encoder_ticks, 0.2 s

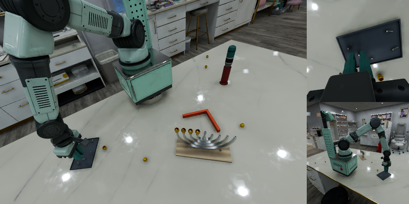R joints 51 55 -16 108 25 17 40, 194 -455 808, -6 -9 -99, -84 55 0, 11. Camera 637 -253 1330, -67 29 -68, 51 84 -15
2625,2676,1870,3274,2334,2239,2503,11

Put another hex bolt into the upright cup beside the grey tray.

2536,2692,1808,3302,2339,2177,2547,11
